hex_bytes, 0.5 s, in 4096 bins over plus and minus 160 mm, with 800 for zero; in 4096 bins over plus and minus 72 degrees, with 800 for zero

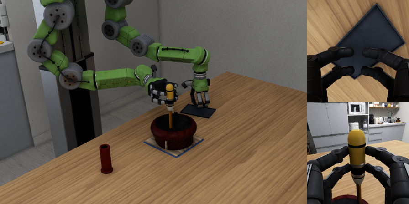R 34 643 1380, 43 0 -90, -90 2 -43, 22, tips 19 -20 145, 18 18 144, -18 19 144, -18 -20 145. L 186 850 1698, 0 100 0, -28 0 96, 11, tips 18 13 131, 18 -14 130, -18 -13 131, -18 13 131. Base. Camera 883, -2 43 90, 100 4 0

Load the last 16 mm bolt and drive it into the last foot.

86B7EF803800800800F128008008008008008008008008008008007F3800800800800800800E93800800800800800800800800800800800800800800800
